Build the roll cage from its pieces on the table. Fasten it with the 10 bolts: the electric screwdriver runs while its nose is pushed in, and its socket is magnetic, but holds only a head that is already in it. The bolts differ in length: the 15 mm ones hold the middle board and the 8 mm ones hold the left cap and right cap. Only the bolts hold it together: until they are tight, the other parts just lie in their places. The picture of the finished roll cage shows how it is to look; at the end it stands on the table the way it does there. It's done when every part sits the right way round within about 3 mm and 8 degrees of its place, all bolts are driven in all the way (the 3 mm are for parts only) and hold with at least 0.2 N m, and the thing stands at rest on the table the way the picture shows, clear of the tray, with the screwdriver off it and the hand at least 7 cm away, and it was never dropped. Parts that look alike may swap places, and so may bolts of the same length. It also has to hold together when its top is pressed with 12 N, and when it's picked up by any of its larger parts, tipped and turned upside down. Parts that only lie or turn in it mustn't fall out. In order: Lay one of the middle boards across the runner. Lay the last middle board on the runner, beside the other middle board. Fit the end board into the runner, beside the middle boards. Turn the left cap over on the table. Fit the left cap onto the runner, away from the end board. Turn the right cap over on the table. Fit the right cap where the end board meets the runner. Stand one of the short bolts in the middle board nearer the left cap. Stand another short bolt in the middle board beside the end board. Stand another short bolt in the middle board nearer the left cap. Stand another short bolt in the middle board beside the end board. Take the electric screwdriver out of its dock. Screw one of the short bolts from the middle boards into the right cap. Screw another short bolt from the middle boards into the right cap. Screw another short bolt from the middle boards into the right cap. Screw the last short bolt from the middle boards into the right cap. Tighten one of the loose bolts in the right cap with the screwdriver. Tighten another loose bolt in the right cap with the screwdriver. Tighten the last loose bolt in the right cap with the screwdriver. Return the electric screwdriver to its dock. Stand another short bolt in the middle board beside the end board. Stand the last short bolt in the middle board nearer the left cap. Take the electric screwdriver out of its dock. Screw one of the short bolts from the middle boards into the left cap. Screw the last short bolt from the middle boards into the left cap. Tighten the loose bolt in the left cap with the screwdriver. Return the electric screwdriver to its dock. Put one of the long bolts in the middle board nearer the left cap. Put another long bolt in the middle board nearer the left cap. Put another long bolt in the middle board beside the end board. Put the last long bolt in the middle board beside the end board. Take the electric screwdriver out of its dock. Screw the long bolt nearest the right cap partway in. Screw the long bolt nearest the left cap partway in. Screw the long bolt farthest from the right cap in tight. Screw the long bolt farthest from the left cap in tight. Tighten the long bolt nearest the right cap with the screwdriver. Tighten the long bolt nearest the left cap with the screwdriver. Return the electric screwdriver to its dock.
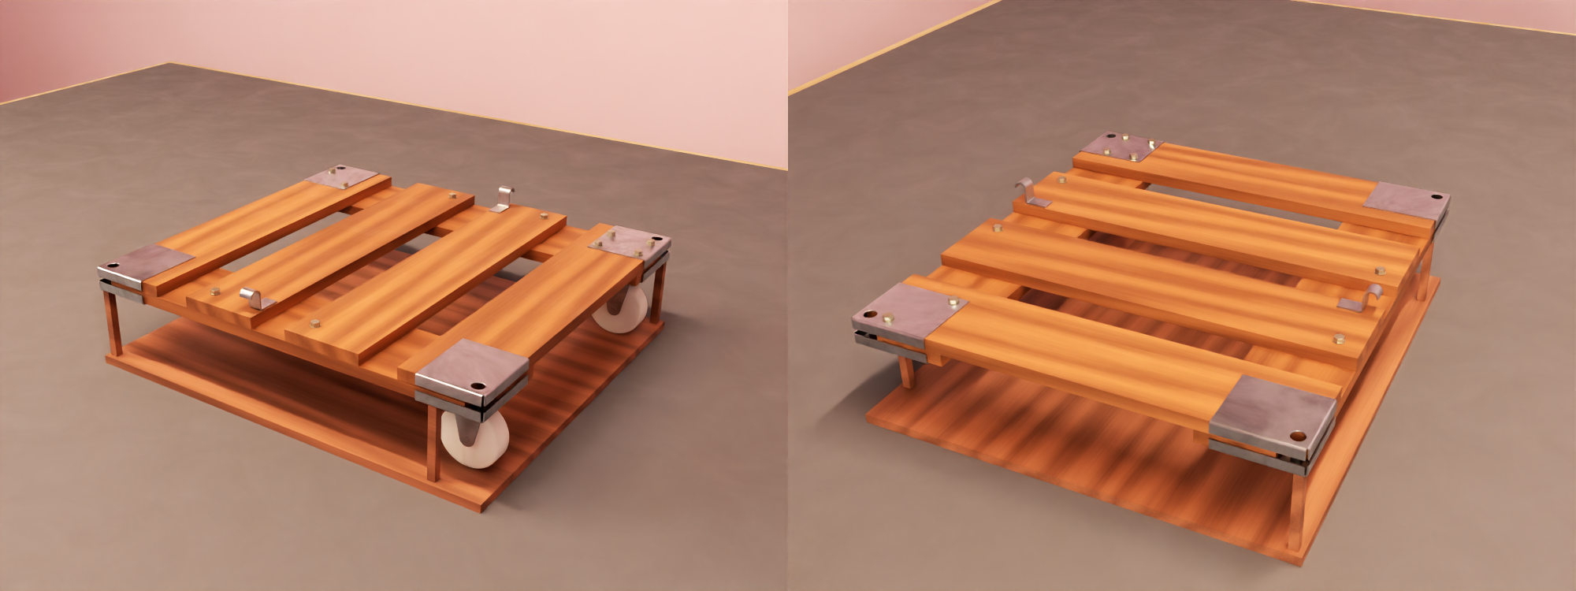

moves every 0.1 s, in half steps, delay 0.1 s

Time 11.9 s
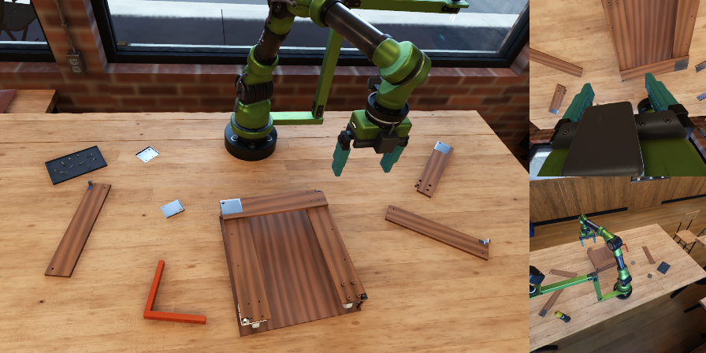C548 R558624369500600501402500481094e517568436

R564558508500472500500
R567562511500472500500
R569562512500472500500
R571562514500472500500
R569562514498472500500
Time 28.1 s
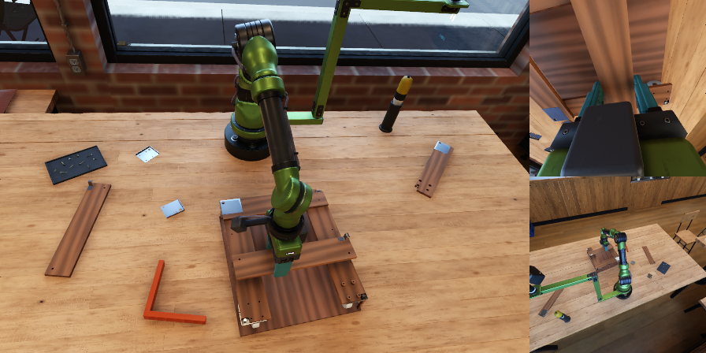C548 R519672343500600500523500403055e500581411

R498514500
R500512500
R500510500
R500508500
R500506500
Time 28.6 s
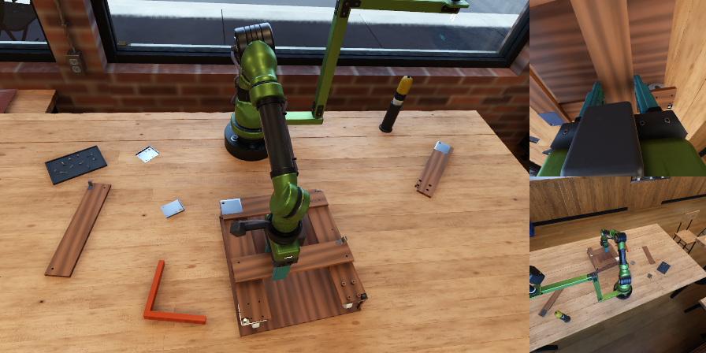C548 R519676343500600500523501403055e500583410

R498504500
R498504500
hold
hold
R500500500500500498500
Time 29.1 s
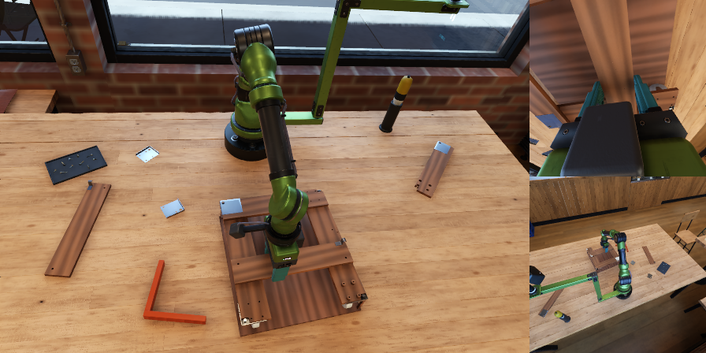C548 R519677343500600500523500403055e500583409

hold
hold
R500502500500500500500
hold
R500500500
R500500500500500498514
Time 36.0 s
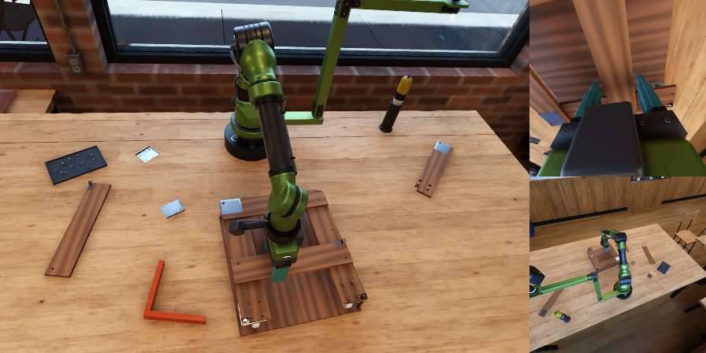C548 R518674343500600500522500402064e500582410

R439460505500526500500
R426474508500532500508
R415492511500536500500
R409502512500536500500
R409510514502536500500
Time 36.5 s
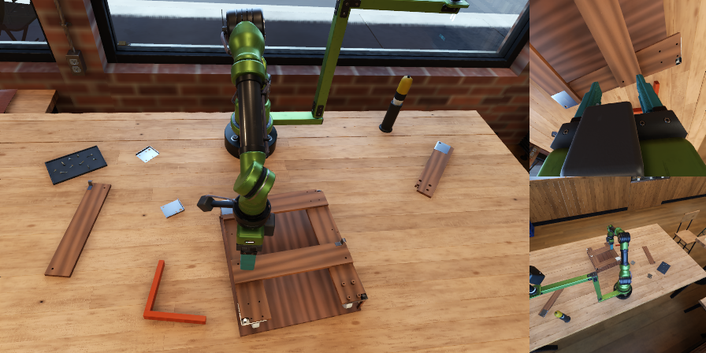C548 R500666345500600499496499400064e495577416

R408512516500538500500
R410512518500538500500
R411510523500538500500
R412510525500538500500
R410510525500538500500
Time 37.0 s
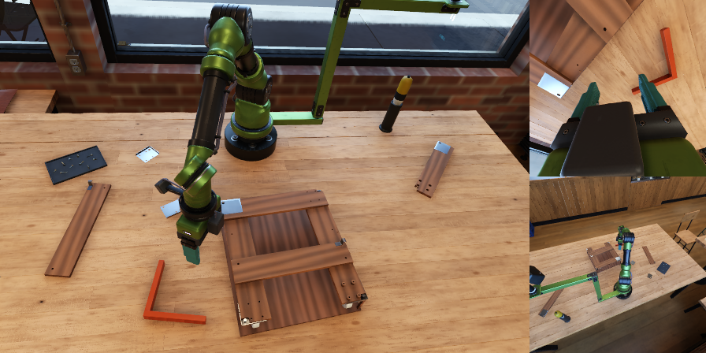C548 R476669350500600500461500408072e488577419

R410512525500536500500
R412512527500536502500
R413510529500538500500
R413510529502538500500
R414510534502538500500
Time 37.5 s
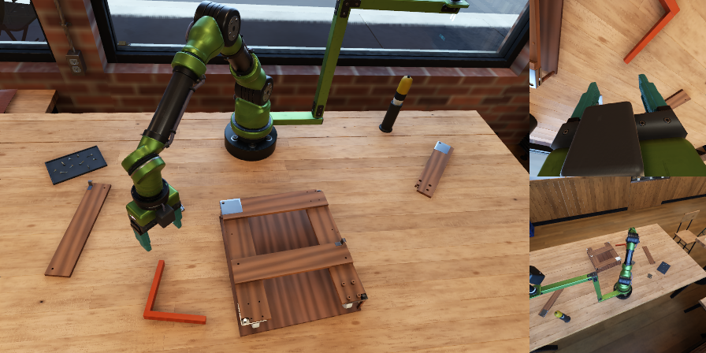C548 R452672357500600500432500427072e481578420

R416510536500536500500
R415508538500536502500
R419508539500538502500
R420510543500538500500
R419512547500538500500
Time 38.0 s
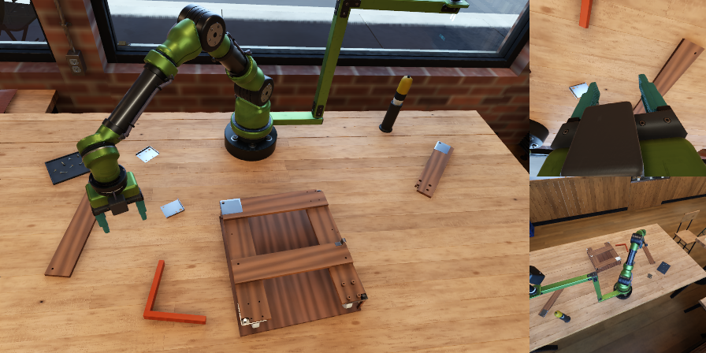C548 R429674366500600500410500456072e473581421

R419512547500538500500
R422514546500536500500
R426524547500534502500
R432534544500532502500
R444540537500526500500
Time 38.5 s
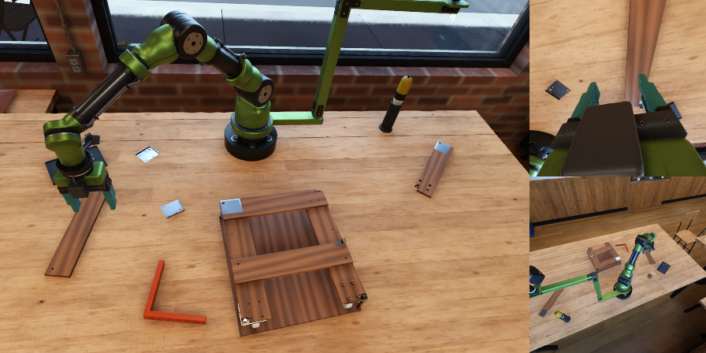C548 R408679379500600500401500489072e463586422

R459536526500518500500
R478524515500510500500
R492512506e500508492
R498506502
R500502498500500502500
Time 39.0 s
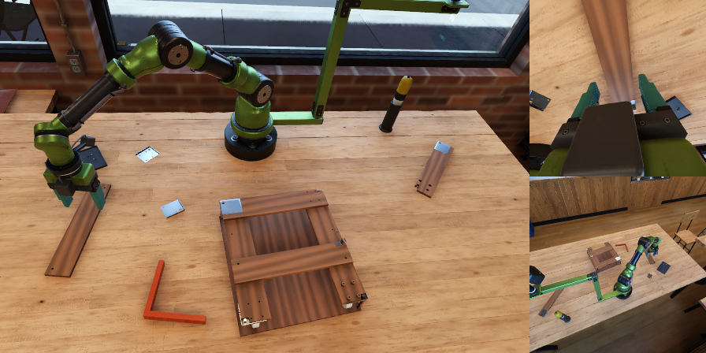C548 R398686385501600500400501504072e457592421

hold
hold
hold
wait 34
R500510502
R498522502
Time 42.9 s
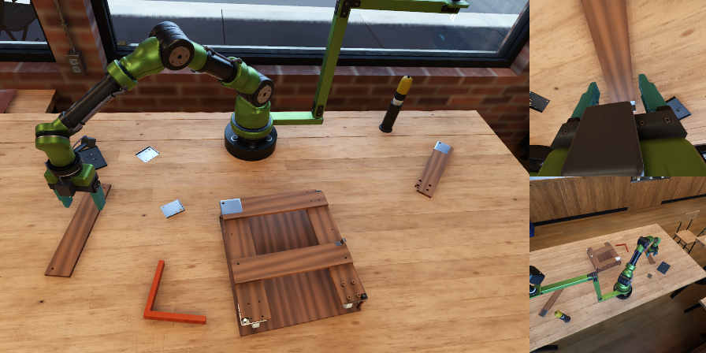C548 R399686385500600500400500504072e458592420

R498526500
R498522500
R498518500
R500514500
R500510500
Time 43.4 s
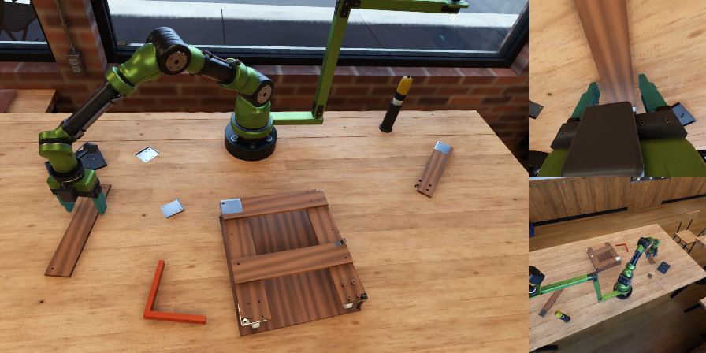C548 R398692385500600500400500504072e456595419

R500510502
hold
hold
R500500500500500500474
hold
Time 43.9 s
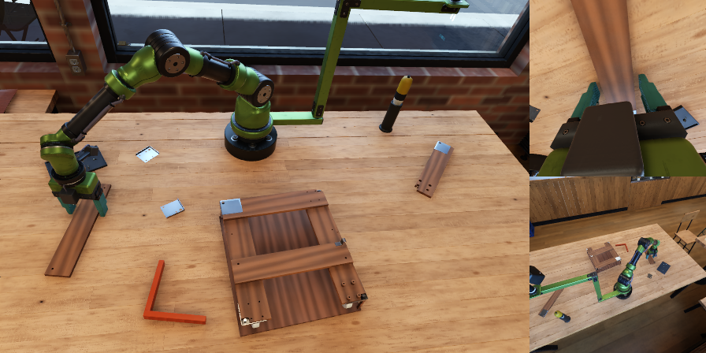C548 R398694385500600500400500504072e455596419

hold
hold
hold
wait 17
R500492498
R505480497
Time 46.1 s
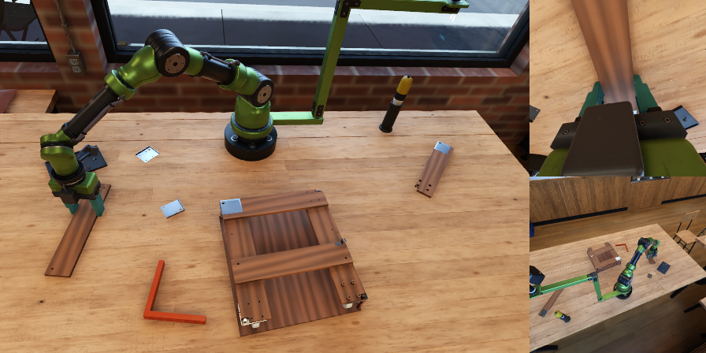C548 R398694385500600500400500504055e455596419

R514460493500494500500
R532442485500486500500
R551428475500478500500
R568426470500470498500
R577432466500464498500
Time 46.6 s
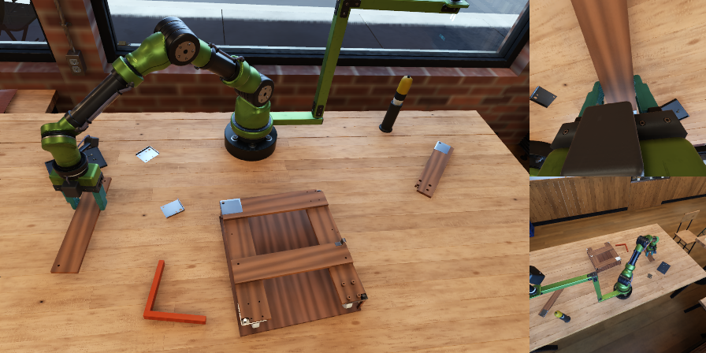C548 R405682382499600500400499494055e462588421

R587444462500460500500
R590460463500460500500
R592476468500460498500
R591486471500458498500
R591488471500458500500
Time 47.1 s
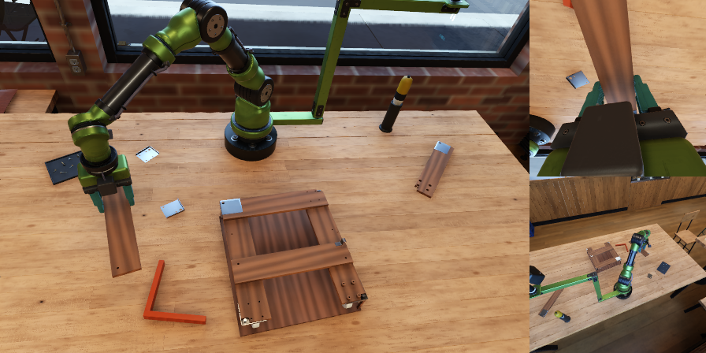C548 R428669373500600500409500459055e475577425

R590488473500460500500
R589488477500460500500
R589486479500460498500
R588488481500460498500
R588488483500460500500
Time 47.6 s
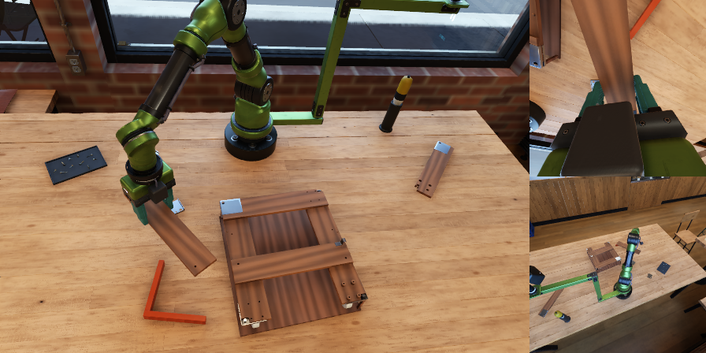C548 R452666367500600500431500427055e485573428

R590486484500460500500
R591486486500458498500
R591486490500458498500
R590486494500460500500
R587488495500460500500
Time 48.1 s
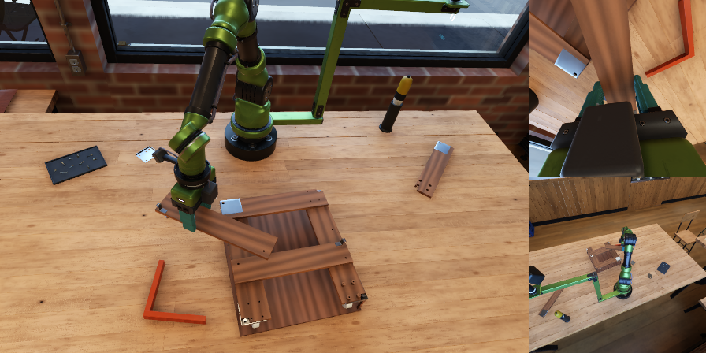C548 R477662363500600500464500407055e492570431

R586494499500460498500
R586502501500460498500
R582514502500460500500
R577528503500462500500
R569536503500468498500
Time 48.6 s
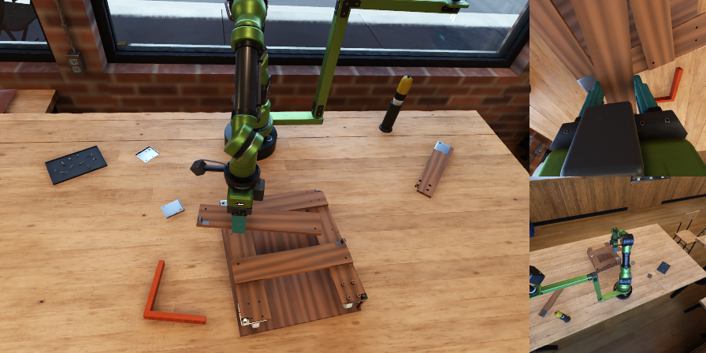C548 R500662363500600500502500400055e497569432

R555536502498474498500
R538530503498482500500
R520522503500490500500
R508514502
R502506500
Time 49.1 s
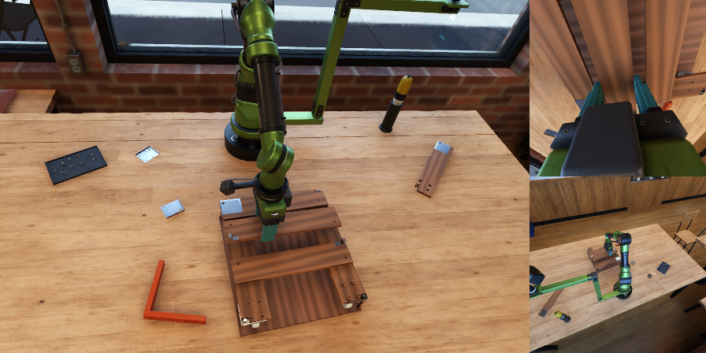C548 R512670363500600500523500403055e499571427

hold
hold
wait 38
R500504500
R502512500
R502518500
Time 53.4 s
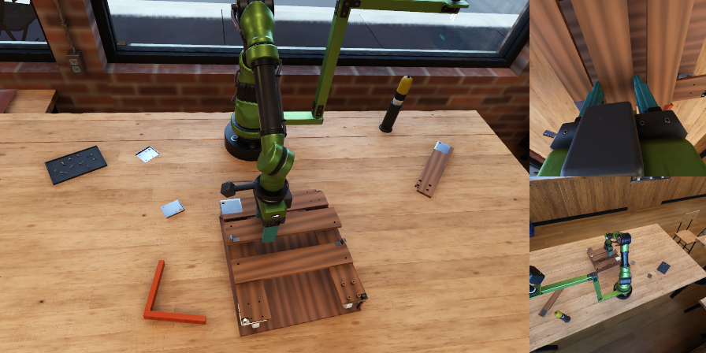C548 R513672363500600500523500403055e499571427

R502520500
R500518498
R500512498
R500508500
R502508500
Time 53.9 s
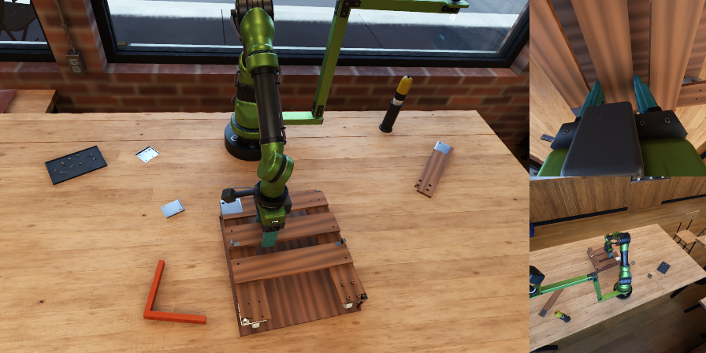C548 R513676363500600500523500403055e499572424

R502506500
R500506500
hold
R500504500
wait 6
R500504500500500500514
R500504500500500500509
hold
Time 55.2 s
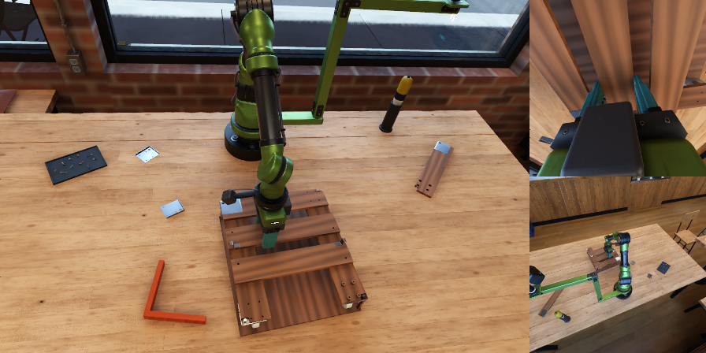C548 R513677363500600500523500403055e499572424

hold
hold
hold
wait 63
R502492500
R506478499
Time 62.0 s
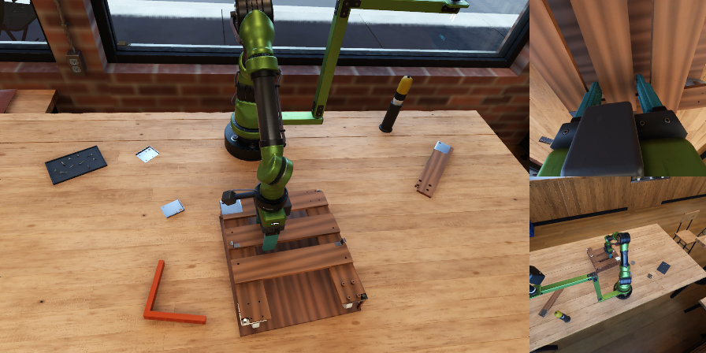C548 R513678363500600500523500403064e499573423

R520460501500496500500
R538446505500494500500
R554442508500492500500
R567446513500490500508
R578460516502488500500
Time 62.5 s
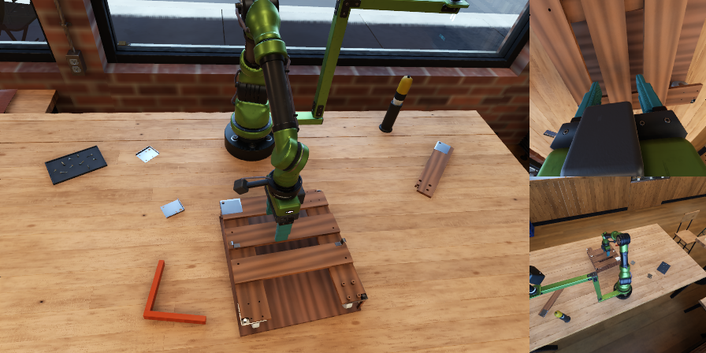C548 R521667364500600500527500404064e502570429

R584478517502488500500
R585496522500488500500
R587504524500486500500
R586508526500486500500
R588510528500488498500
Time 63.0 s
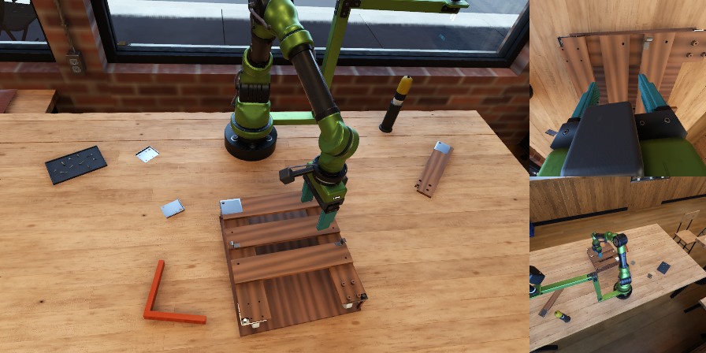C548 R543662370499600500538501408072e508570429

R589510531500488498500
R591508531500486500500
R590508535500486500500
R586506536498488500500
R585506540500488500500
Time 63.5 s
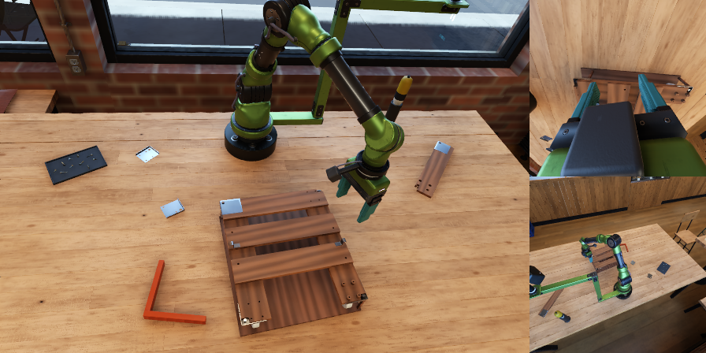C548 R567664378499600500549501413072e516573426

R587508542500488498500
R587508542500488498500
R585508542500486500500
R584508546500486500500
R585508550500488498500
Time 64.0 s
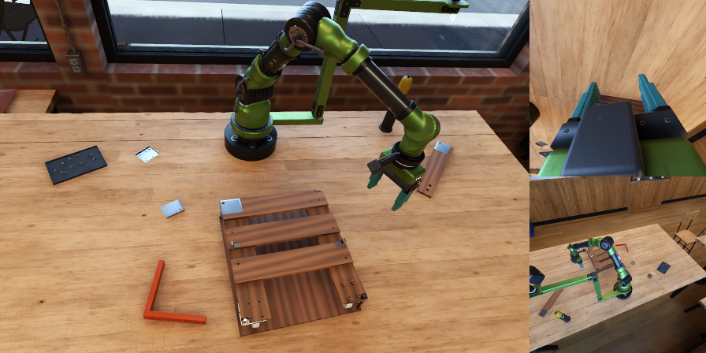C548 R591666389499600500559501419072e528578423

R584506552500488498500
R583506552498486500500
R580508555498486500500
R580510561500488500500
R580510563500488498500
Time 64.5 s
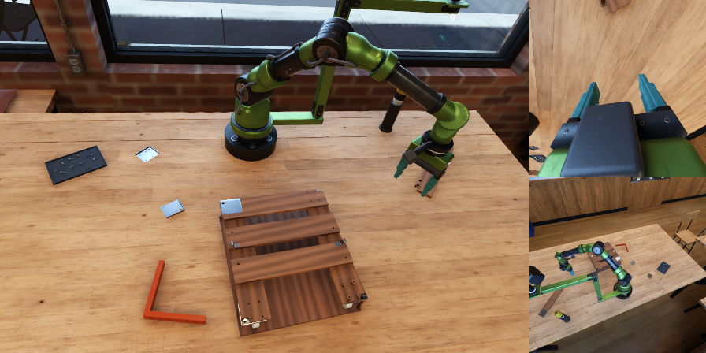C548 R613668403499600500569500427072e543585424

R580512563500486498500
R577518565500486500500
R575528568500488500500
R571540567500488498500
R567554565500488498500e557570527
